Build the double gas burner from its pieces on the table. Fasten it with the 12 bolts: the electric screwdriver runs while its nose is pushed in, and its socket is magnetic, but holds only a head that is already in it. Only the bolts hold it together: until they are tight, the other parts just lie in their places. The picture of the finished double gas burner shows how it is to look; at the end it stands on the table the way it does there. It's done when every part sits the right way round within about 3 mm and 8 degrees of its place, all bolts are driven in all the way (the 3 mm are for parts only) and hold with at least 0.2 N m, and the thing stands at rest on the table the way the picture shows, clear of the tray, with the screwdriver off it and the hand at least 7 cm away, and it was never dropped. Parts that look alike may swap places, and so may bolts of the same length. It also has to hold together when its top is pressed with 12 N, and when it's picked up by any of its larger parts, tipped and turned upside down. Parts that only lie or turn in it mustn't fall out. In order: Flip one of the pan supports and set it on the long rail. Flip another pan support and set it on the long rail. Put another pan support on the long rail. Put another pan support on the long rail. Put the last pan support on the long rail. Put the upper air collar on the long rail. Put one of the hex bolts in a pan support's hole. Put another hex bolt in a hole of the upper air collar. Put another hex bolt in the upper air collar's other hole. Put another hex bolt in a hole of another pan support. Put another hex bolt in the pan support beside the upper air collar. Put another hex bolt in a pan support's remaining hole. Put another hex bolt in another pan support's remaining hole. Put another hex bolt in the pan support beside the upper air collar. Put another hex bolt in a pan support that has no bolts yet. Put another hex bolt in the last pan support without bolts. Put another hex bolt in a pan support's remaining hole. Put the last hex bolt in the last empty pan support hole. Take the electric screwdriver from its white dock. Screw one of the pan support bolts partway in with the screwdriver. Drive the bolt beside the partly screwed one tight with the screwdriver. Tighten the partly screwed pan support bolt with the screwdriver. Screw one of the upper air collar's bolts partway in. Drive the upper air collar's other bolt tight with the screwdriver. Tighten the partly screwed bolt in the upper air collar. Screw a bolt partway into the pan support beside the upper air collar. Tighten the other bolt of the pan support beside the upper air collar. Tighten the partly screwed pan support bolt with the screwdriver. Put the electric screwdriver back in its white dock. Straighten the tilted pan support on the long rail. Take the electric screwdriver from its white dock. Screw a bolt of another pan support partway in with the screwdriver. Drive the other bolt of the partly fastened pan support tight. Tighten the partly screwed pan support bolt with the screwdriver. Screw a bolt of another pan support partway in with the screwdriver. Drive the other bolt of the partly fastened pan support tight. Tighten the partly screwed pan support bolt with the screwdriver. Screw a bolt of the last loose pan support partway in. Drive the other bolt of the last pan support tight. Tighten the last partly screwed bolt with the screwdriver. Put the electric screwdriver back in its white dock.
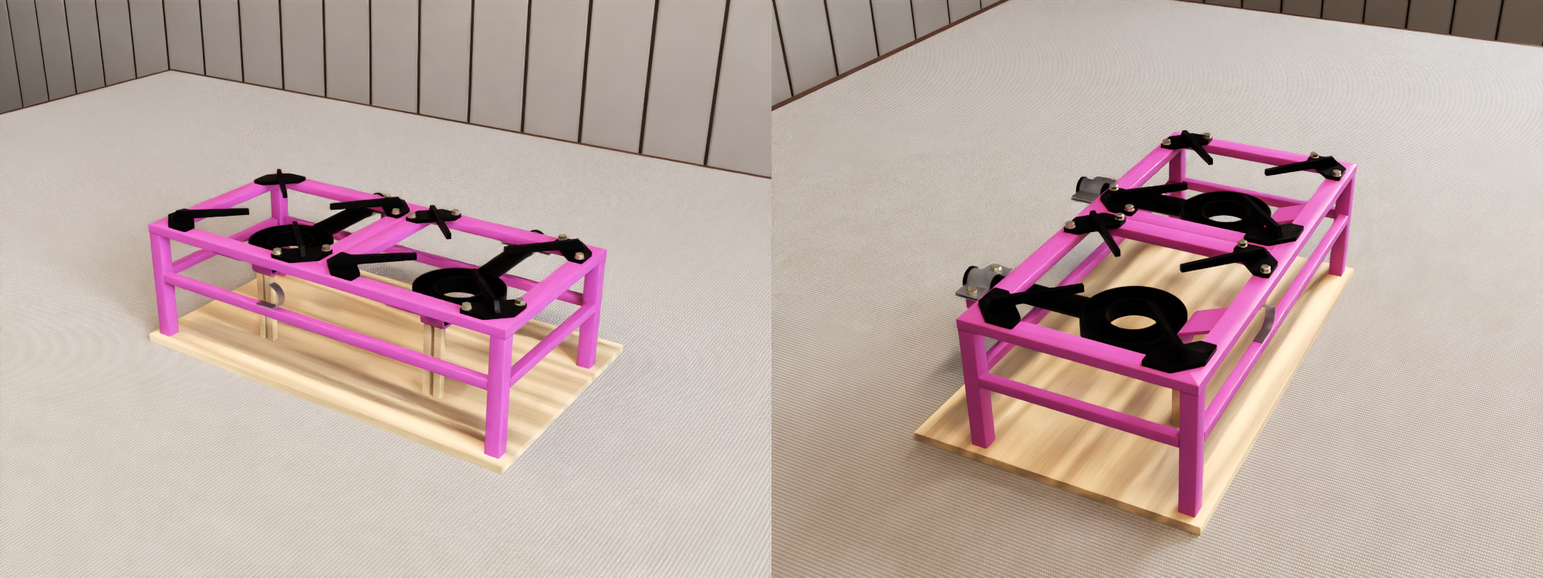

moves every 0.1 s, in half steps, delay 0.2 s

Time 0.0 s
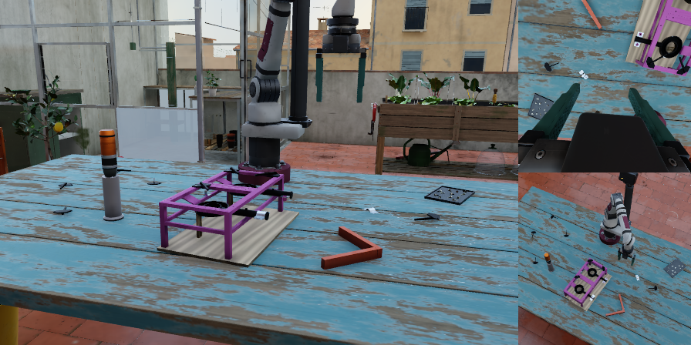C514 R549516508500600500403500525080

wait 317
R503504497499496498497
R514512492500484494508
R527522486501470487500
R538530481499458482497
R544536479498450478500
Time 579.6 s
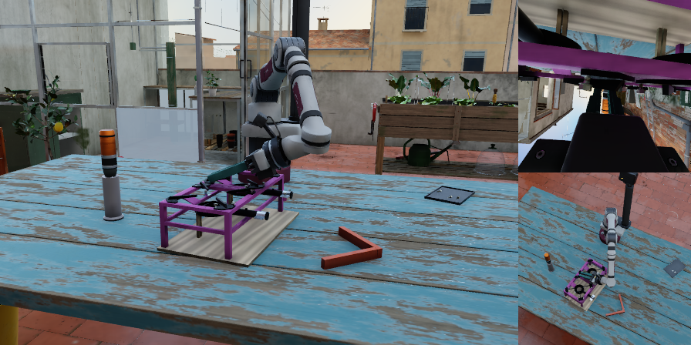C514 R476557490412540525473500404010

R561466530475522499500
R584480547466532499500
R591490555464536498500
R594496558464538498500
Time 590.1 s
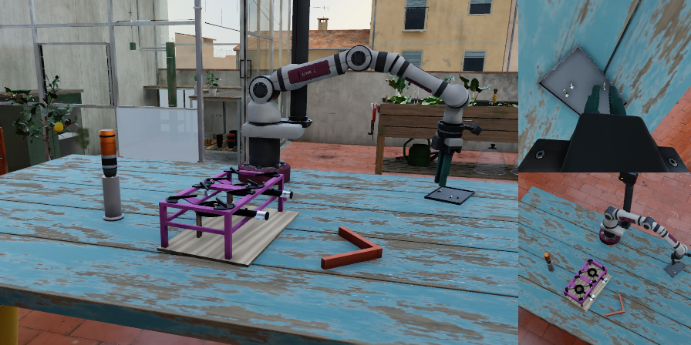C514 R635579559498599515488485598014

R509512502
R504514501
R500514500
R500508500
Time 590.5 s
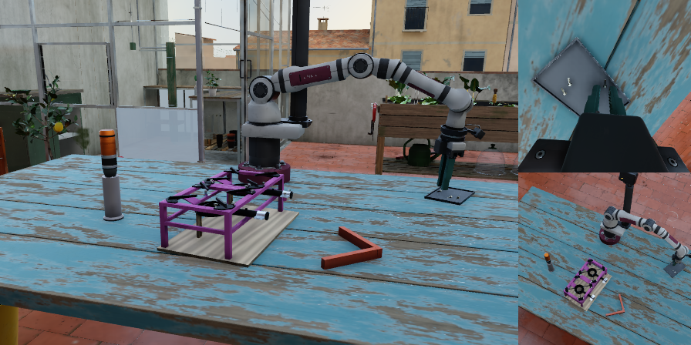C514 R637582560498599515488485598014

hold
hold
hold
hold
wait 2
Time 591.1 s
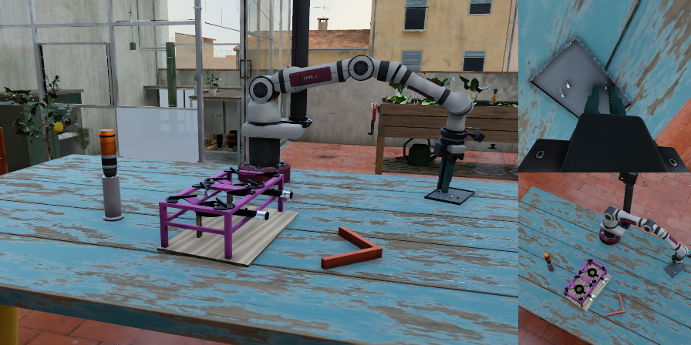C514 R637584560498599515488485598014

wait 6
R501502502
hold
R499500502
hold
hold
hold
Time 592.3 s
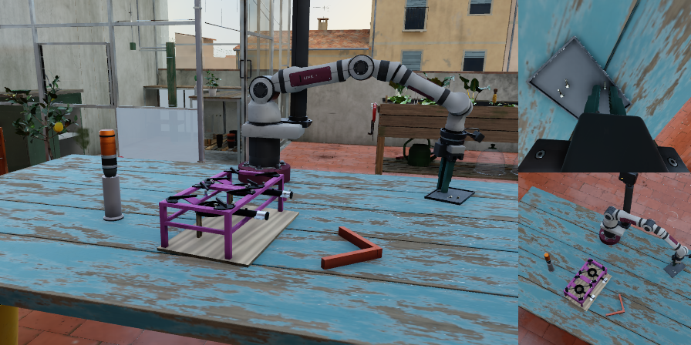C514 R637584560498599515489485598014

R500502500
R499504498
R499506498500500500486
hold
hold
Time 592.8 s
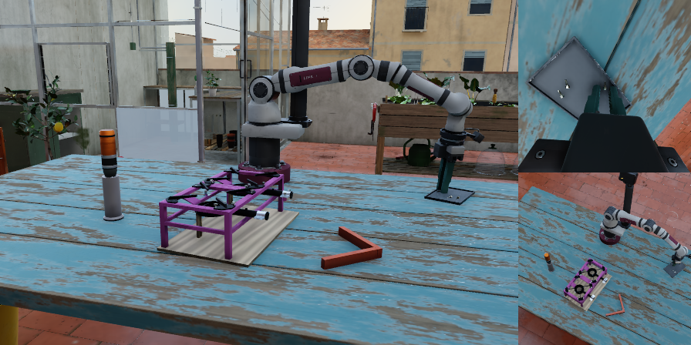C514 R637585560498599515488485598014

hold
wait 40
R500500500
R496484495501500502500
R488466487503502503500
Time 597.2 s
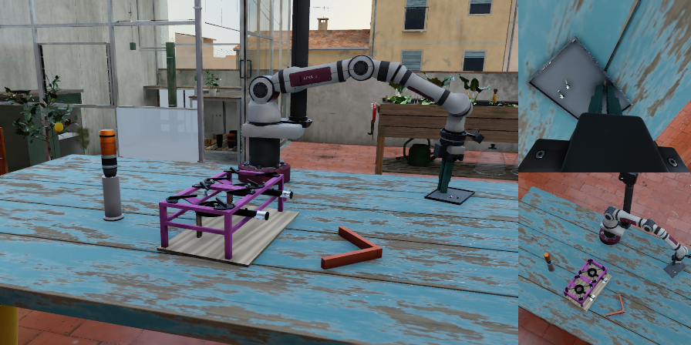C514 R637585560498599515488485598006

R464460469508504506500
R440466451513506509500
R426476438515508510500
R421486435515510510500
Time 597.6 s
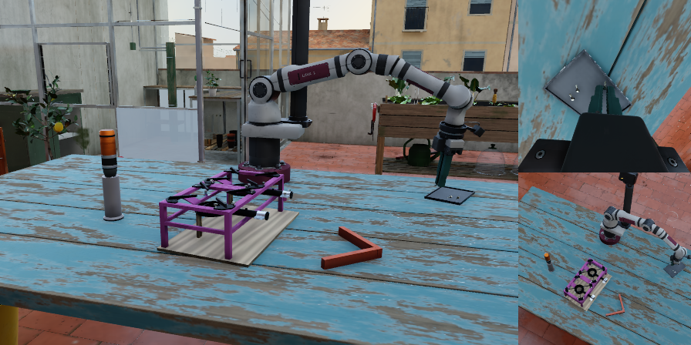C514 R631578555496598519491481598006

R417492436517510510500
R413492436519510507500
R413492437519510501500
R416490441518510497500
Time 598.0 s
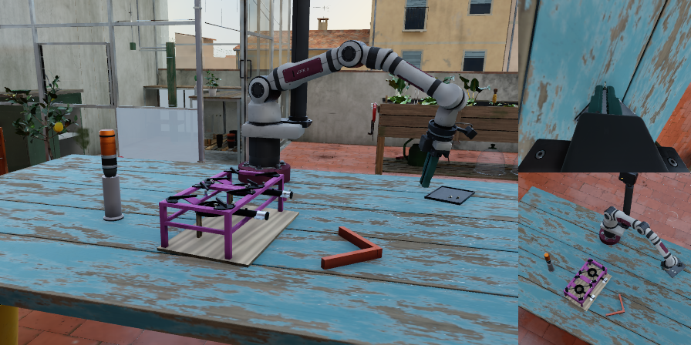C514 R614575541493595531500468595006

R421490442517512495500
R424490439514512492500
R427490436511512487500
R427488434508512485500
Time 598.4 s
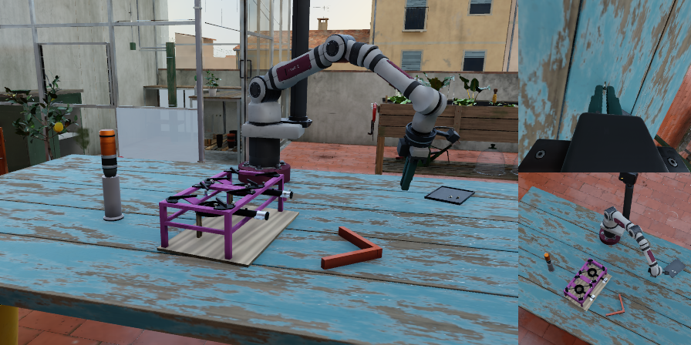C514 R596573527500590544506456590006

R427484434508510483500
R427484436506510484500
R424482439504512484500
R416482441502512485500
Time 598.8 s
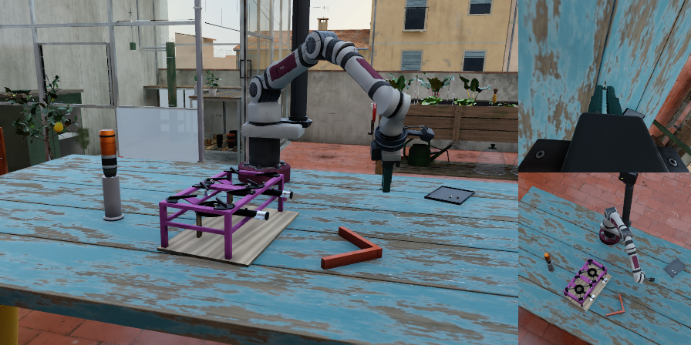C514 R580570513515586549508449586006

R410480449500510485500
R406478454502510485500
R407478460502512487500
R412480463503512489500
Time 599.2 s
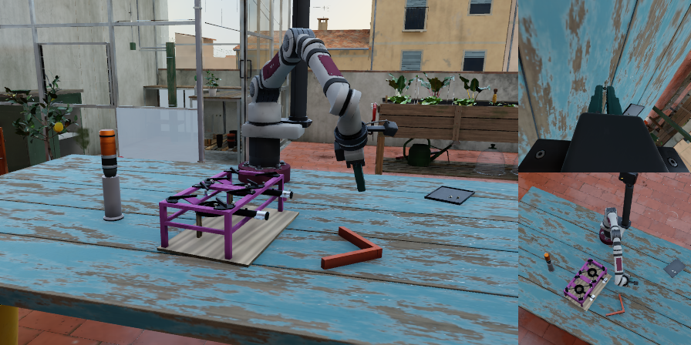C514 R564566502529583548509447585006

R413480465501512489500
R410480468501514487500
R411478465499516488500
R411474459499518488500
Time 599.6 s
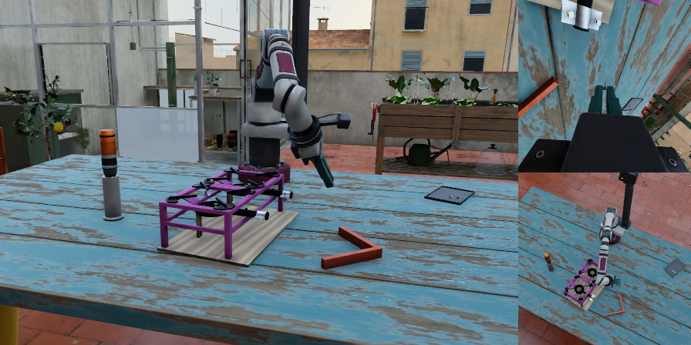C514 R541560493543578545512445583006

R413470456497520488500
R415468456492520488500
R413466456490522488500
R411466457490522488500
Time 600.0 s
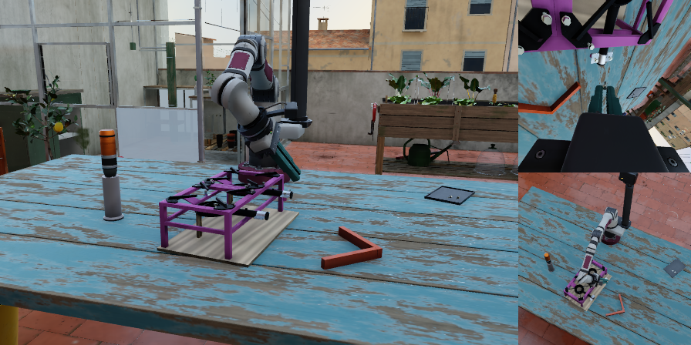C514 R522554484557574537518446582006

R410464463488522487500
R410462470484522486500
R411464473482522487500
R410470478479522485500
